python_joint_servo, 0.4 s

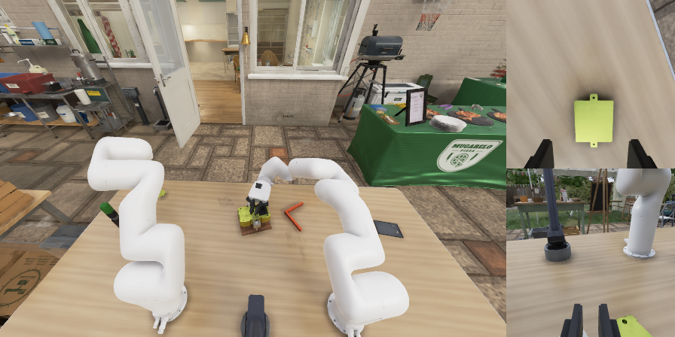R joints 11 63 23 65 32 113 -135, 408 21 125, -94 26 -20, 27 96 -1, 14. L joints -2 38 -34 93 24 56 19, 580 623 92, -1 0 -100, 89 -45 -1, 66. Camera -76 4 816, 75 4 -66, 5 -100 0
right.servo_j([0.186, 1.097, 0.399, 1.141, 0.562, 1.974, -2.351])
right.gripper.move(0.014)
left.servo_j([-0.040, 0.669, -0.589, 1.624, 0.424, 0.985, 0.329])
left.gripper.move(0.066)

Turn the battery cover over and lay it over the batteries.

right.servo_j([0.185, 1.095, 0.401, 1.138, 0.563, 1.979, -2.348])
left.servo_j([-0.040, 0.670, -0.589, 1.625, 0.424, 0.984, 0.329])
